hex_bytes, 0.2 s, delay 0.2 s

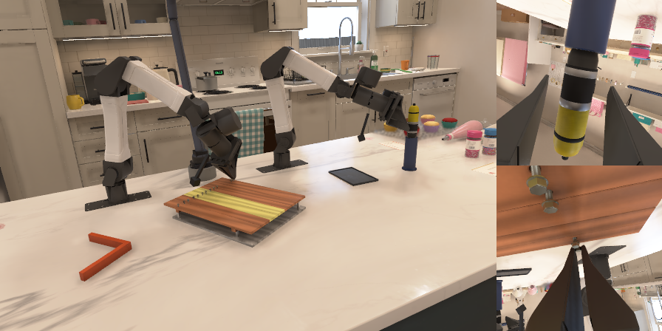R -74 357 1026, 42 73 53, -78 0 62, 6. L 511 263 1148, 89 39 -25, 27 -1 96, 55. Camera 412, -2 30 95, 100 7 0

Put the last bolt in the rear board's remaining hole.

800800800800800800D9880080080080080080045A
